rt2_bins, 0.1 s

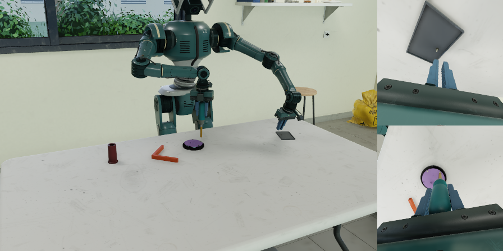R 411 -92 935, 0 0 -100, 63 77 0, 33. L 456 379 808, -36 -4 -93, 0 -100 4, 9. Base. Camera 1942 -875 1491, -85 40 -34, 42 91 1

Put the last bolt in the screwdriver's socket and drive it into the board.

0 128 128 128 128 128 128 220 128 130 126 130 128 129 233 128 128 128
